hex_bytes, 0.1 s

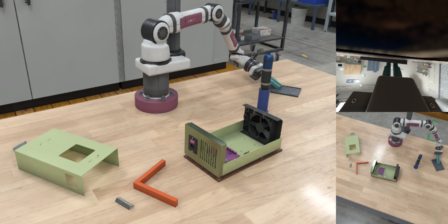R 480 567 1415, 66 38 -65, 70 0 71, 6. Camera 583, 0 44 90, 100 0 0

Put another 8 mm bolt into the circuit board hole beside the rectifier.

79A7E27F780F7E8848FF6
